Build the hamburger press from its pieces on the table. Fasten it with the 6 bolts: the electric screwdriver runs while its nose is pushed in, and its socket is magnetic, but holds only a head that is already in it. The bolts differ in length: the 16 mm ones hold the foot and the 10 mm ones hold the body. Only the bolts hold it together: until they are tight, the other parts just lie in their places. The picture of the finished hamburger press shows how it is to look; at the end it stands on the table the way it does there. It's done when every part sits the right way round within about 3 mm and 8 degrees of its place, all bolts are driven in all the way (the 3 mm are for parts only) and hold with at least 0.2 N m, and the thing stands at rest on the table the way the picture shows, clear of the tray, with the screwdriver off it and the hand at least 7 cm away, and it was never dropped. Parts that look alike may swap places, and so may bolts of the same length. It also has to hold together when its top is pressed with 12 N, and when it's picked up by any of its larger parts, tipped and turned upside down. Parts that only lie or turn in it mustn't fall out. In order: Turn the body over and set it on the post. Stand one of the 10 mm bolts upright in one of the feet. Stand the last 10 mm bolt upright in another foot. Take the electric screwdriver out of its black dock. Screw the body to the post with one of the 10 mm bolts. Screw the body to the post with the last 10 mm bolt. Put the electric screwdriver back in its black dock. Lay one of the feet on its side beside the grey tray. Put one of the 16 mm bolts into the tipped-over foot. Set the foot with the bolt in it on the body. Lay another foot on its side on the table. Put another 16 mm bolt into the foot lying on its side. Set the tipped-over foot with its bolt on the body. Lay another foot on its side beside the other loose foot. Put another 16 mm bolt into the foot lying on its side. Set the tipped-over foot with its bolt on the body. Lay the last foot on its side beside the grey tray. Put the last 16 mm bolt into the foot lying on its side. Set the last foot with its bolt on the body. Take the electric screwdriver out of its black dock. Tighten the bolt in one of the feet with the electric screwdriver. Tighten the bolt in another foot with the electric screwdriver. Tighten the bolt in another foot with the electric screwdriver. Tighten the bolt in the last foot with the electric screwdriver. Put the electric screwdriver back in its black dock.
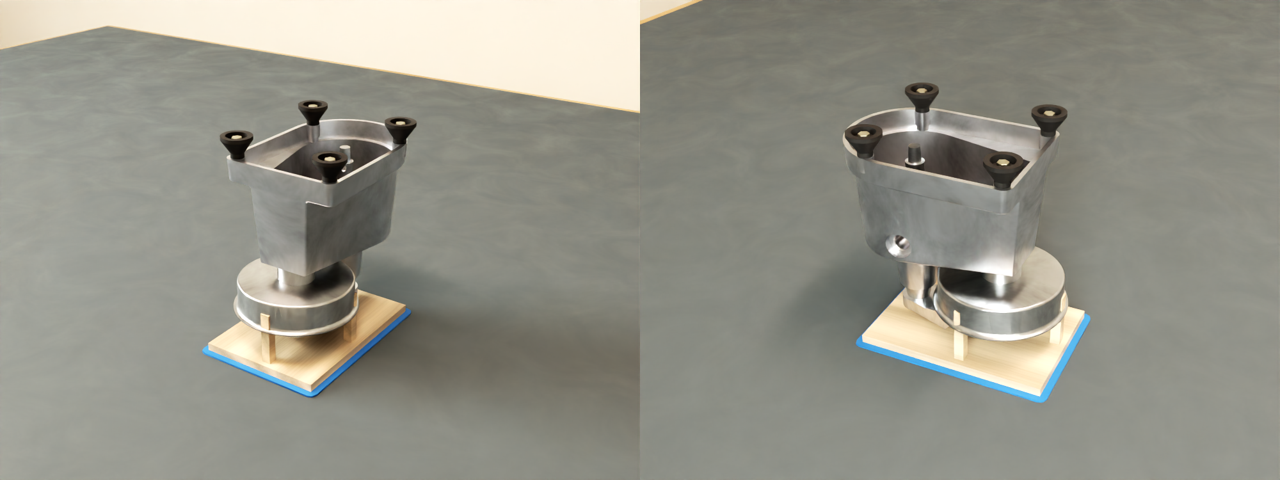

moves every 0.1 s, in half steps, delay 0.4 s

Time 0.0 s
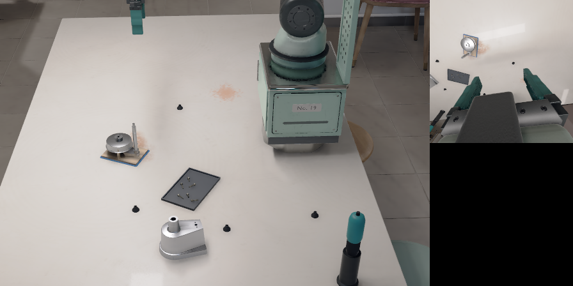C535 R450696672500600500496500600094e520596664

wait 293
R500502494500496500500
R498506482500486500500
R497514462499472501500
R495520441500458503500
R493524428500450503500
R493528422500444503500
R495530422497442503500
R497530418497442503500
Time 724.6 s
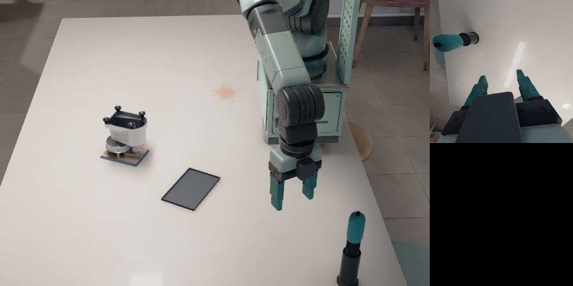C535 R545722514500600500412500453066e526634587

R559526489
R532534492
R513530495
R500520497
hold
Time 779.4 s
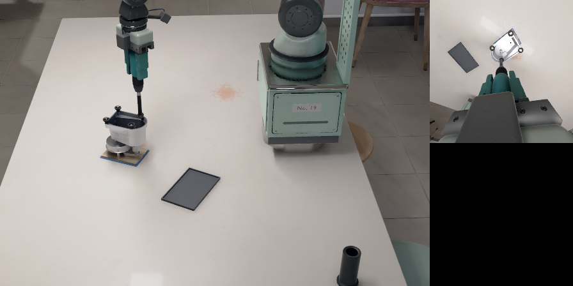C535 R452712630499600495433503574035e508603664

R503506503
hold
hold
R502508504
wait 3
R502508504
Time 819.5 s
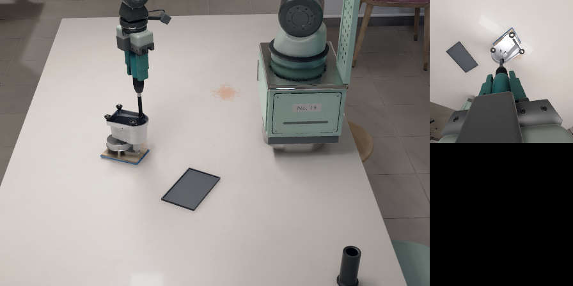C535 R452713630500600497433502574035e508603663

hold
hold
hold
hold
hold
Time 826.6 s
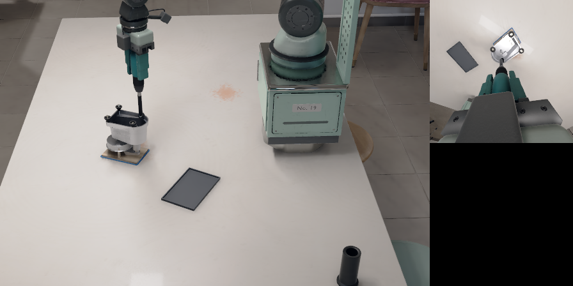C535 R452712630499600497433502574035e508603663

hold
hold
hold
hold
hold
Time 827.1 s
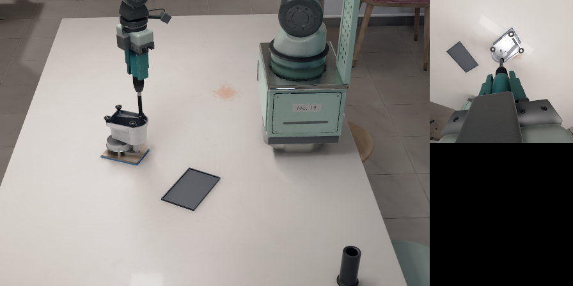C535 R452712630499600497433502574035e508603663

hold
hold
hold
hold
hold
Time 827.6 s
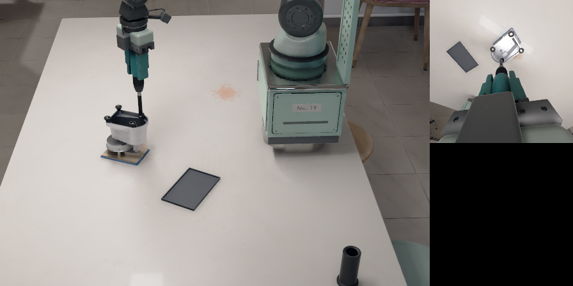C535 R452712630499600497433502574035e508603663

hold
hold
hold
hold
hold
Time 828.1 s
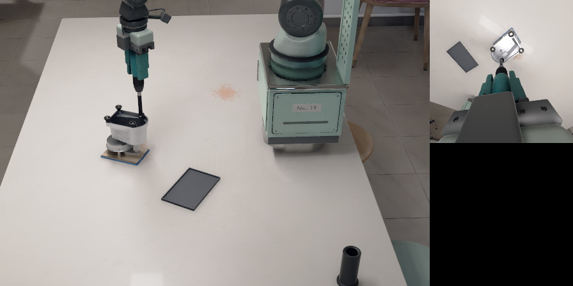C535 R452712630499600497433502574035e508603663

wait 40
R499498501
hold
hold
R501498501
hold
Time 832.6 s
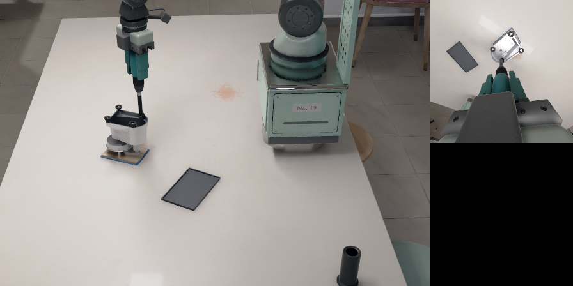C535 R452712630499600497433502574035e508603663

hold
hold
hold
R500498500
hold
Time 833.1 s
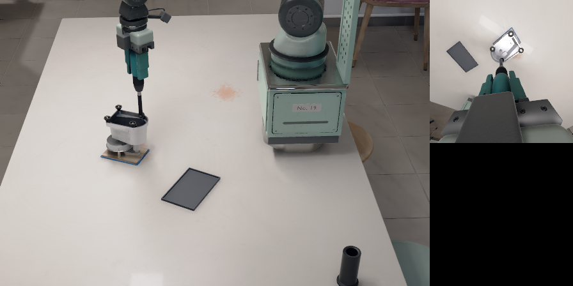C535 R452712630499600497433502574035e508603663

hold
hold
hold
hold
hold
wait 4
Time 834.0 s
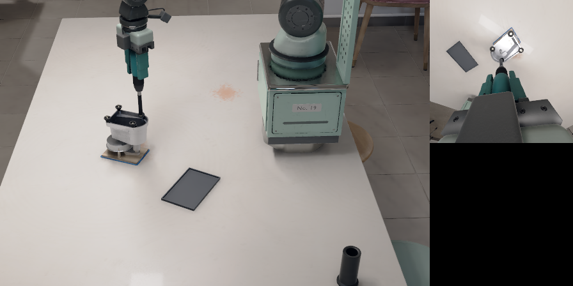C535 R452712630500600497433502574035e508603663

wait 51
R501498501
R501496501
hold
hold
R499498501
hold
hold
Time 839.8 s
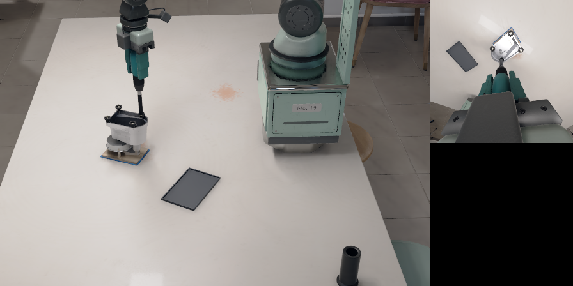C535 R452711630500600497433502574035e509603663

R501498501
hold
hold
hold
R500498503
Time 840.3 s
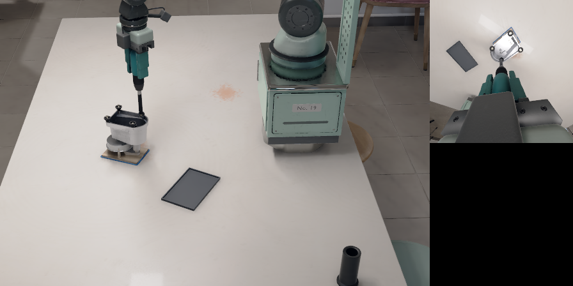C535 R452711630500600497433502574035e509603663

hold
hold
R500498500
hold
hold
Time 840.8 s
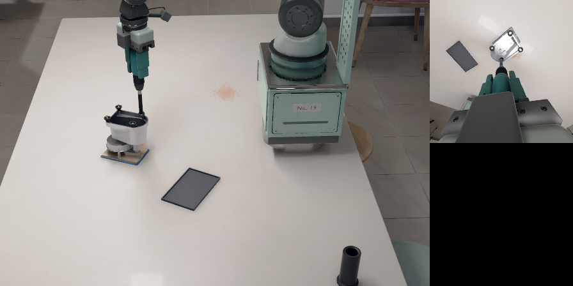C535 R452711631500600497433502574035e509603663

hold
hold
hold
hold
hold
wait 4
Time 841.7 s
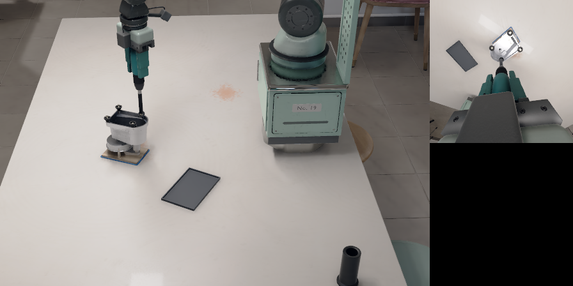C535 R452711631500600497433502574035e509603663

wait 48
R501498501
hold
hold
R501498501
hold
hold
R500498500
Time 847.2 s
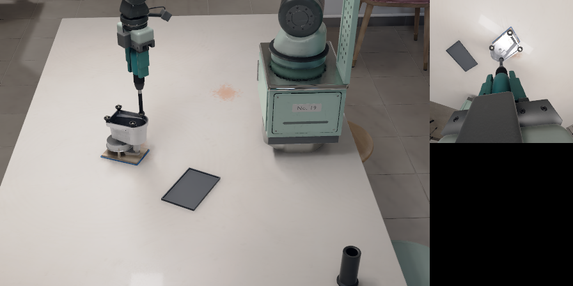C535 R452711631499600497433502574035e509602663

R500496500
hold
hold
hold
R501498501
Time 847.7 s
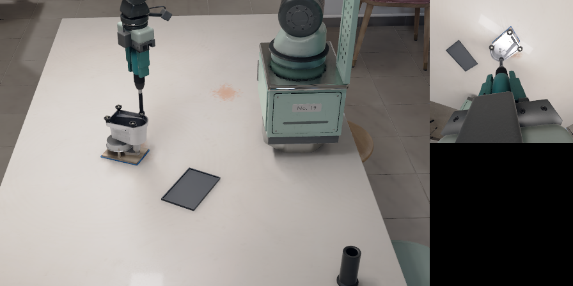C535 R452711631500600497433502574035e509602663

hold
R500498503
hold
hold
hold
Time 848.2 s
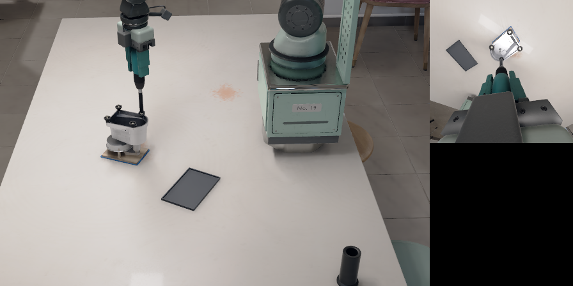C535 R453710631500600498433502574035e510602663

hold
hold
hold
hold
hold
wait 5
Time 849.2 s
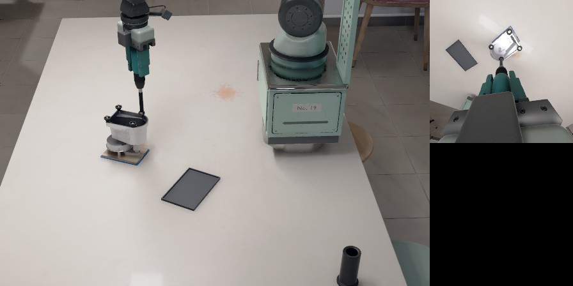C535 R453710631500600498433502574035e510602664

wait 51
R500500500
hold
R500500500
R500500500
hold
hold
hold
R500502500
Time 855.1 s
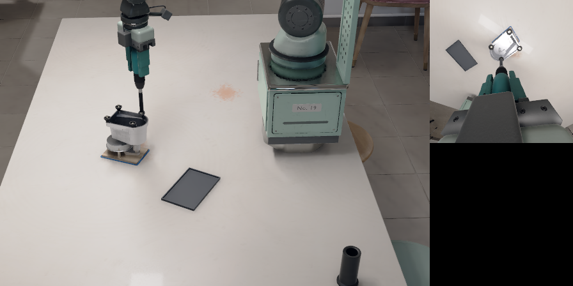C535 R452711631500600497433502574035e510602664

hold
hold
hold
hold
hold
hold
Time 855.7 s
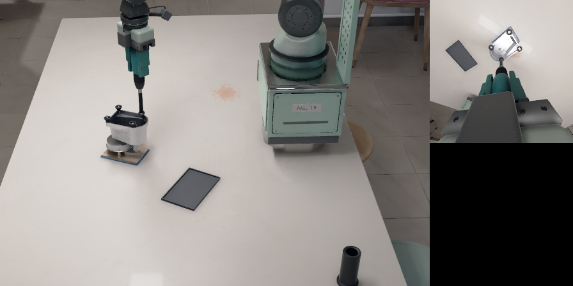C535 R452711631499600497433502574035e510602664

hold
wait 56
R500498503
hold
hold
hold
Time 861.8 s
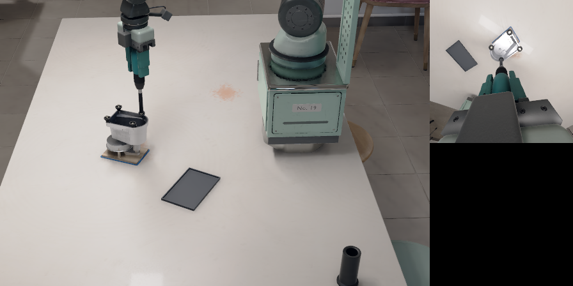C535 R452711631499600497433502574035e510602664

hold
R500500503
hold
hold
R501498501
hold
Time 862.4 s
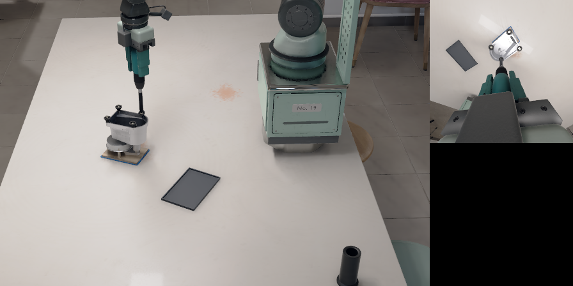C535 R452711632499600497433502574035e510602664

R500498503
hold
hold
R501500501
hold
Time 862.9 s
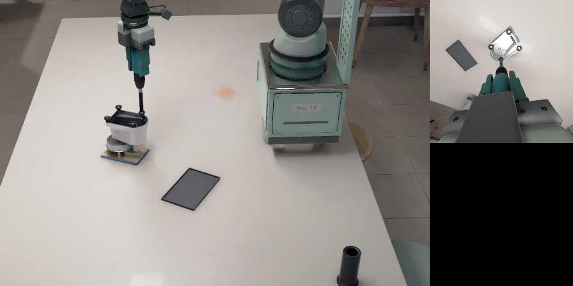C535 R452710632499600497433502574035e510602664

hold
R501498501
hold
hold
hold
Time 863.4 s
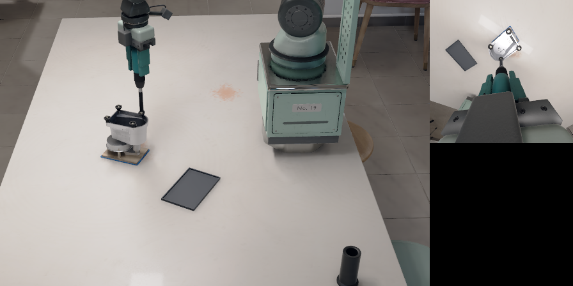C535 R453710632499600497433502574035e510602664

hold
hold
hold
hold
hold
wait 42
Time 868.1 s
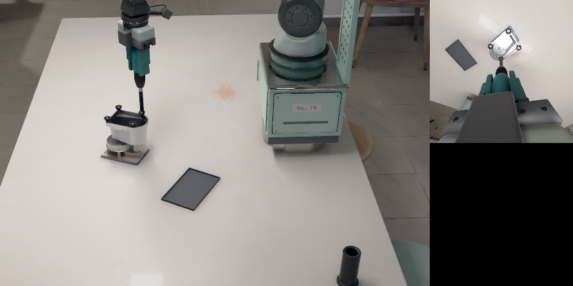C535 R453710632499600497433502574035e510602664

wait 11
R501500501
hold
R500502500
R500502500
hold
hold
hold
hold
R503500503
hold
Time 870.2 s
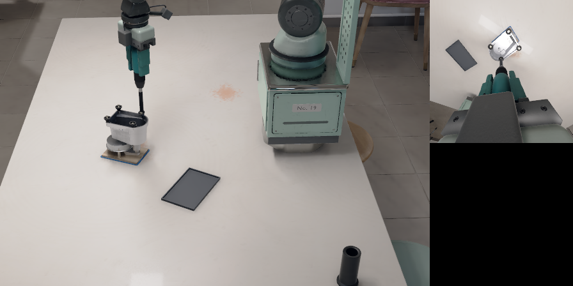C535 R453710632499600497433502574035e510602664

hold
hold
hold
R503500503
hold
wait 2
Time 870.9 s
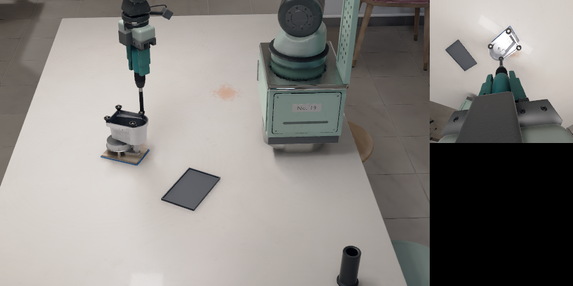C535 R453710632499600497433502574035e510602664

hold
R501500501
hold
R502500504
hold
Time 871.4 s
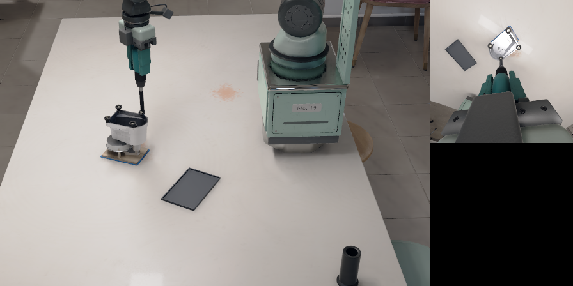C535 R453710633499600497433502574035e511602664

hold
hold
R501502501
hold
hold
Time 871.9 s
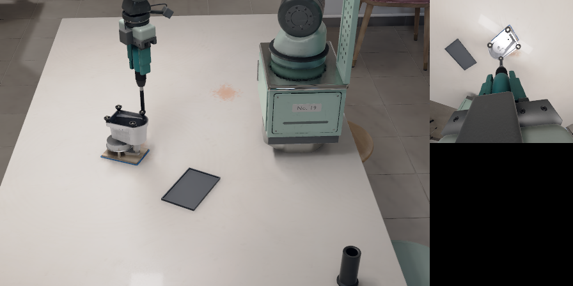C535 R453710633499600497433502574035e511601664

hold
hold
hold
hold
hold
hold
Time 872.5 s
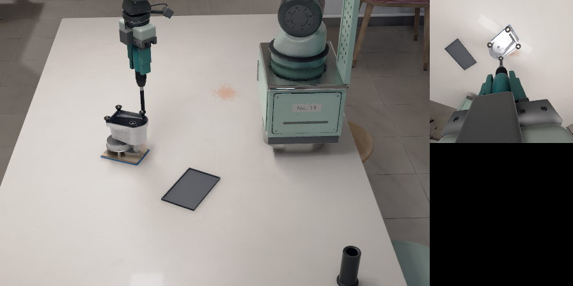C535 R453710633499600497433502574035e511601665

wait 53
R503502500
hold
R501502501
R503502503
hold
hold
R501502501
hold
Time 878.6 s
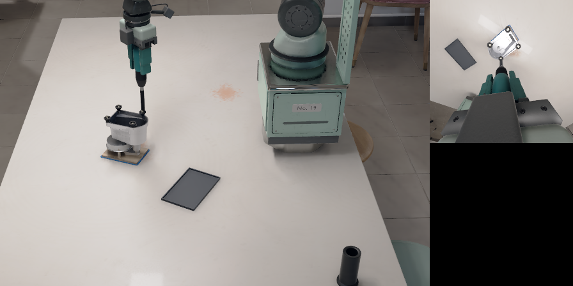C535 R453710633499600497433501574035e511601664

R503502503
hold
hold
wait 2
R501500501
hold
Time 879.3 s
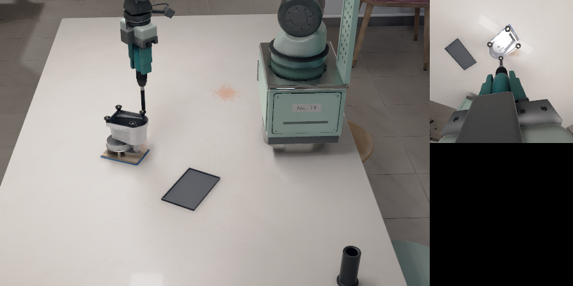C535 R454710634499600497433502574035e512601665

hold
R500498500
hold
hold
R500496500
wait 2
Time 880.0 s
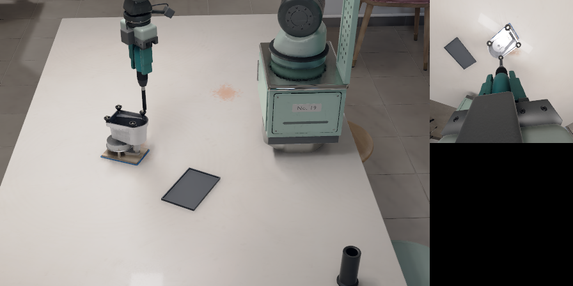C535 R454710634500600498433502574035e511601665

hold
R500496500
hold
hold
hold
hold
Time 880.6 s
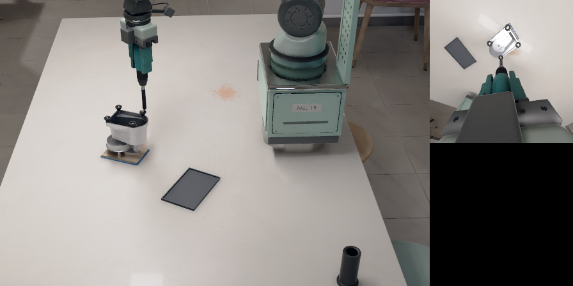C535 R454710634500600498433502574035e512601665

R500496500
hold
hold
hold
hold
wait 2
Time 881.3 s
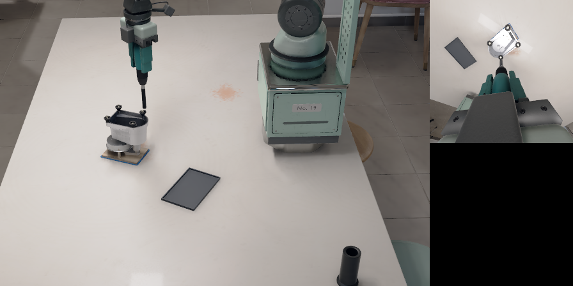C535 R454709634500600498433502574035e512601665

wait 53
R499500499
hold
R499498499
R499498499
R498498496
R498498496
R497498497
hold
R497500497
hold
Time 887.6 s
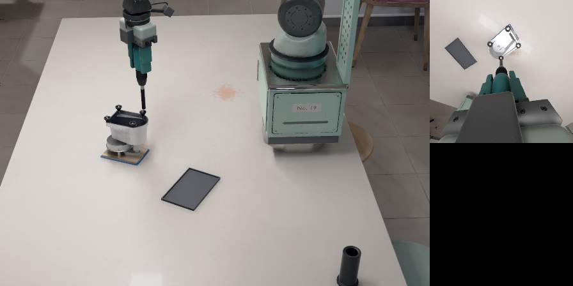C535 R454709633500600498433502574035e512601664

R497498497
R499498499
R499500499
R499500499
hold
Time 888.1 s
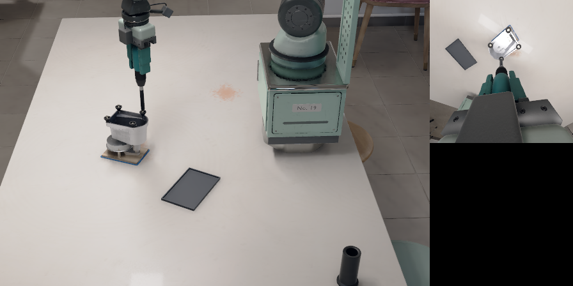C535 R453709633500600498433502574035e511601664

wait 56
R500500500
hold
hold
R500500500
hold
R500500500
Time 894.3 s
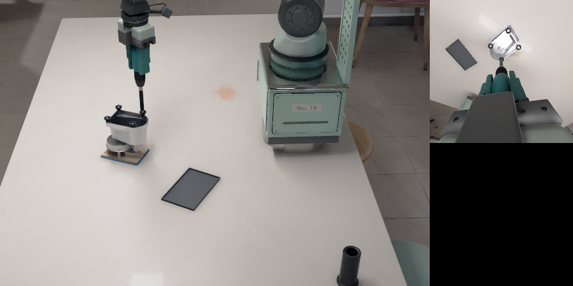C535 R453710632500600498433502574035e511602664

R500500500
R500502500
hold
hold
hold
hold
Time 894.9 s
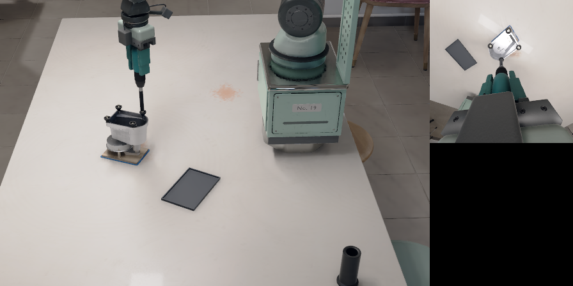C535 R453710632500600498433502574035e510602664

hold
hold
hold
hold
hold
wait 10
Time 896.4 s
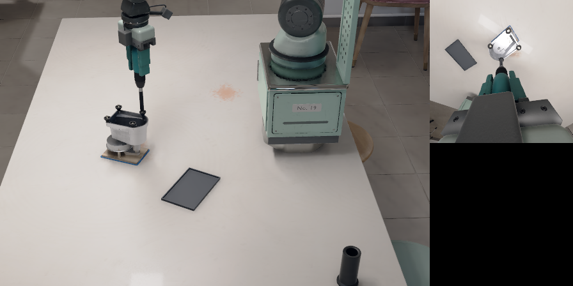C535 R453710632499600497433502574035e510602664

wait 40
R500500500
hold
hold
R501500501
hold
hold
R501500501
hold
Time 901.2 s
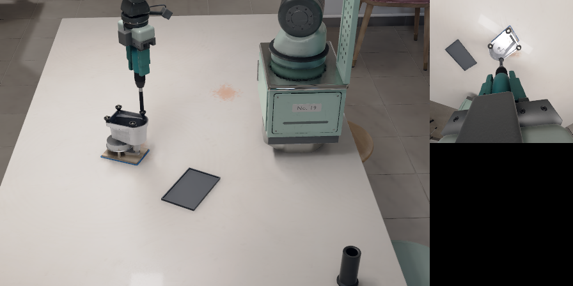C535 R453710632500600497433502574035e510602664

hold
R501500501
R502500504
hold
R501500501
hold
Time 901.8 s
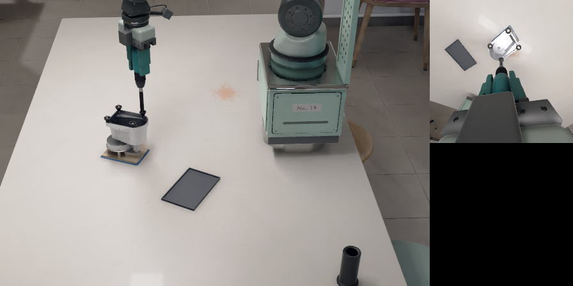C535 R453710633499600497433501574035e510602664

hold
hold
hold
hold
hold
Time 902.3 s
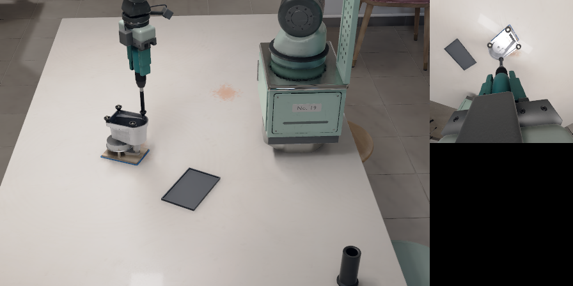C535 R453711633500600498433501574035e510602664

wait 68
R500500500
R500502500
R499504499
R500506500
R500508500
R500508500
R500508500
R500508500
R500508500
R500508500
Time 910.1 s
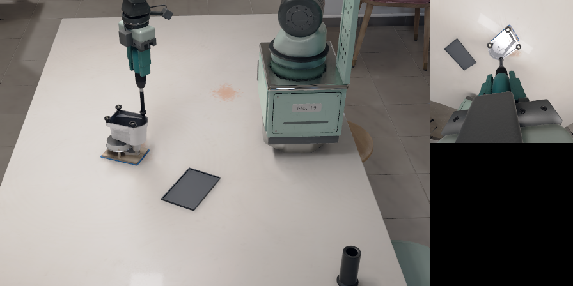C535 R453711633500600498433502574035e510602664

hold
R500508500
hold
R500508500
hold
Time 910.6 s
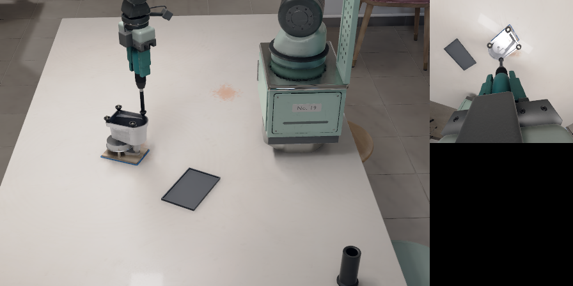C535 R453711633500600498433502574035e510602664

R500510500
hold
hold
hold
hold
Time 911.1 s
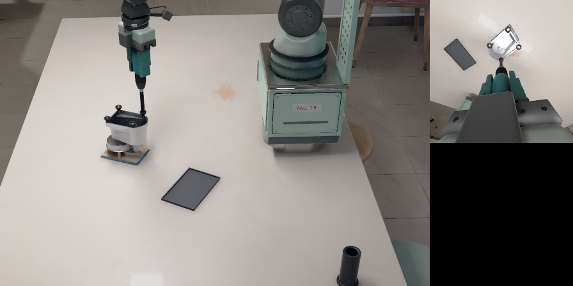C535 R453712633500600498433502574035e509602664

hold
R501508499
R500510500
hold
hold
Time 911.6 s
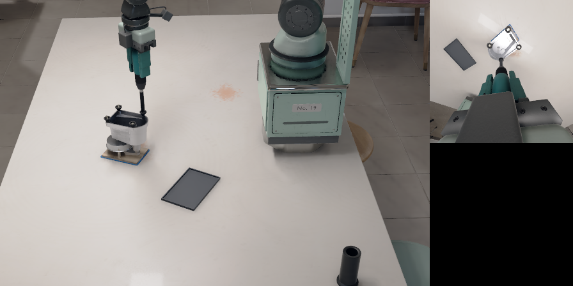C535 R453712633500600498433502574035e509602664

hold
hold
R500510500
hold
hold
